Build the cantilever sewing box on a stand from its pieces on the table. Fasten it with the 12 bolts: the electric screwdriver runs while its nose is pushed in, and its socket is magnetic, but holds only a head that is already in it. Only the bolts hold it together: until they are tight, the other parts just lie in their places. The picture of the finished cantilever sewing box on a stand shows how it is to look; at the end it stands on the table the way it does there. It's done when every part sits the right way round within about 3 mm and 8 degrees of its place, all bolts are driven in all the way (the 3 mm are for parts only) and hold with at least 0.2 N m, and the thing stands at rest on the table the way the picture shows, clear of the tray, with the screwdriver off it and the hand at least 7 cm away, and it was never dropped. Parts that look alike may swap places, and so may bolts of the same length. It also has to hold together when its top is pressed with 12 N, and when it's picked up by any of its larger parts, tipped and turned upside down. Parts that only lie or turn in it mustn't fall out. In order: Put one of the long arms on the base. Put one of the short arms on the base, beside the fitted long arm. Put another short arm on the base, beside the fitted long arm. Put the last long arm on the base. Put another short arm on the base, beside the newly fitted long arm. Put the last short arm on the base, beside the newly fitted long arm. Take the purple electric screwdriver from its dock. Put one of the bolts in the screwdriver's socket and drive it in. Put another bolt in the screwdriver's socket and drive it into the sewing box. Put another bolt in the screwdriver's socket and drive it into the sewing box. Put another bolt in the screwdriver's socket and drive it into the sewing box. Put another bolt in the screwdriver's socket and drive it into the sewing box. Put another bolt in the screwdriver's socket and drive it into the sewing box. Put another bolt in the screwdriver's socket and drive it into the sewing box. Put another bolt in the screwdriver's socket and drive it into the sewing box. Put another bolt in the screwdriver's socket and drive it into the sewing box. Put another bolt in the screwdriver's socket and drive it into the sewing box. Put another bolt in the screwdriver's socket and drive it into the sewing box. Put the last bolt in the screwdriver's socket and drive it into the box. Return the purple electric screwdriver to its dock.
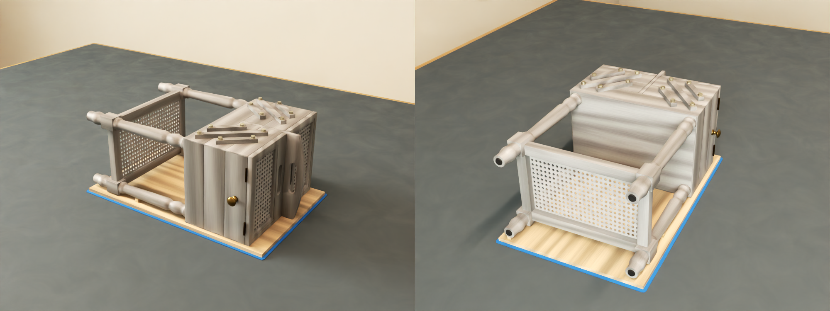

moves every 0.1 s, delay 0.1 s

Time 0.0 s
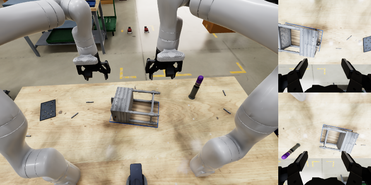C551 R524610360500600500400500493085e576529302 L447625375500600500400500493085e409532307

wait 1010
L498501499500498500500
L495502497500494500500
L490505495500488500460
L485508493500481500460
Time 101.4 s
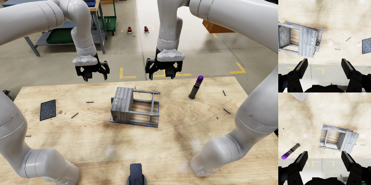C551 R524610360500600500400500493085e576529302 L446626374499600500401499487085e409532306

L478511490500473500460
L471514487500466500460
L468517485500462500465
L467519484500461500500
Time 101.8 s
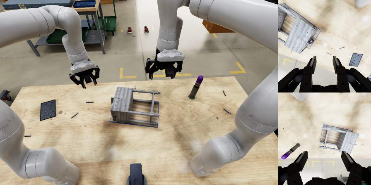C551 R524610360500600500400500493085e576529302 L435631370499600499415499447045e408530300

L467519483501461500500
L466518483501461500500
L466516484500461500500
L465516484500461500500
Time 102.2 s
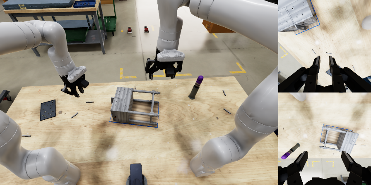C551 R524610360500600500400500493085e576529302 L421639363500600499459499409024e409529291

L466516484500461500500
L467517484500461500500
L468518485500461500500
L469519484500461500500
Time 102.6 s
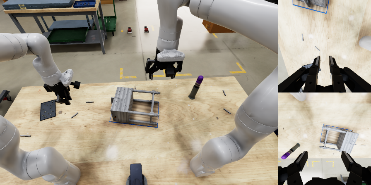C551 R524610360500600500400500493085e576529302 L406647356500600499516499401024e409529287

L469519484500461501500
L468517483500461501500
L467516484501461500500
L467515485501461500500
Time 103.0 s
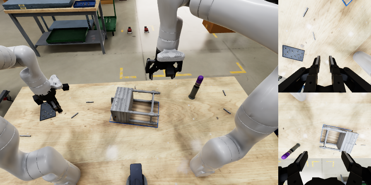C551 R524610360500600500400500493085e576529302 L392655349501600499568499427024e409529287

L467516485500462501500
L467518484500462501500
L467519484500461501500
L466519485500461500500
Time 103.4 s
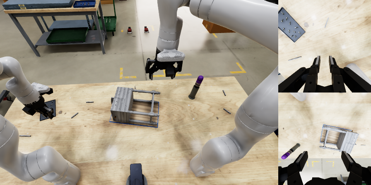C551 R524610360500600500400500493085e576529302 L378662342501600500597499476024e406529290

L466518485500461500500
L466517484500461501500
L467517484500461501500
L467518483500461501500
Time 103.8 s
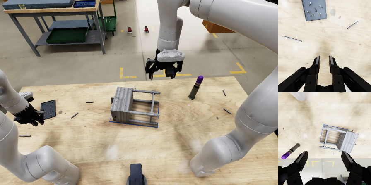C551 R524610360500600500400500493085e576529302 L364670335501600500594499533024e401530297

L468518482500461501500
L469517482500461501500
L469517483500461500500
L469517484500462500500
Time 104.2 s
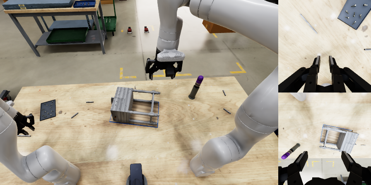C551 R524610360500600500400500493085e576529302 L351677328501600500560499580024e392533305

L470518485500464501500
L473518485500468501500
L478519488500475500500
L486518492500484500500
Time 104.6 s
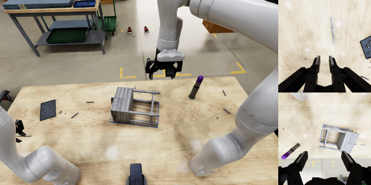C551 R524610360500600500400500493085e577529302 L339685321501600500513499599024e382538312

L492516496500491501500
L497511498
L501506500
L501502501
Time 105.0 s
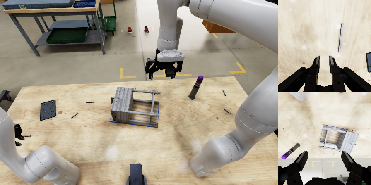C551 R524610360500600500400500493085e576529302 L336691320500600500501500600024e374543316

hold
hold
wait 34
L499501501
L498503504
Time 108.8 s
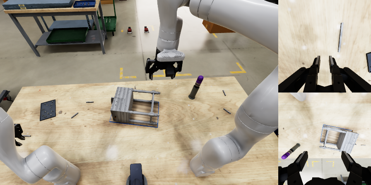C551 R524610360500600500400500493085e576529302 L336691320500600501502499600024e374543316

L497505509
L497506514
L497508519
L497510521500500500491
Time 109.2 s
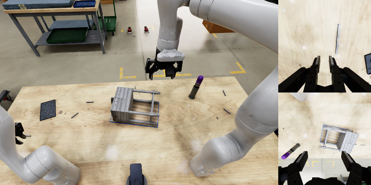C551 R524610360500600500400500493085e576529302 L335693323500600501502499600024e373544319

L497512519
L497511516
L499510510
L498508506
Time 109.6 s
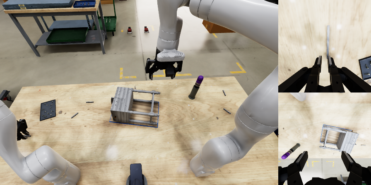C551 R524610360500600500400500493085e576529302 L334698331500600500502500600015e370549325

L499507502
L499505500
L500504499
hold
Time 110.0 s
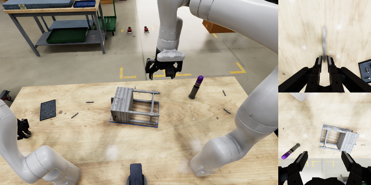C551 R524610360500600500400500493085e576529302 L334701333500600500502500600015e368551327

L500501500
hold
L500500500500500500485
hold
hold
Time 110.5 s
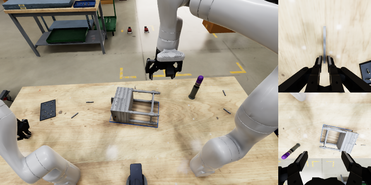C551 R524610360500600500400500493085e576529302 L334702333500600501502499600015e368551327

hold
hold
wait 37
L500499500
L500496500
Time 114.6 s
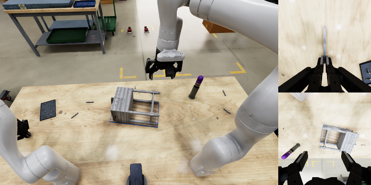C551 R524610360500600500400500493085e576529302 L334702333500600500502500600005e368551327

L500492500
L503487501500502499500
L508483502499504498500
L515479506499507497500
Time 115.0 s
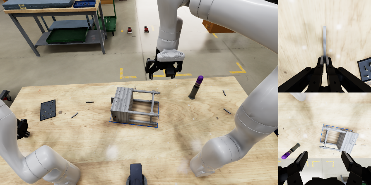C551 R524610360500600500400500493085e576529302 L334698333501600501503499600005e370549326

L524478509498511496500
L534477512498516494500
L541479513498519492500
L544479513499520491500
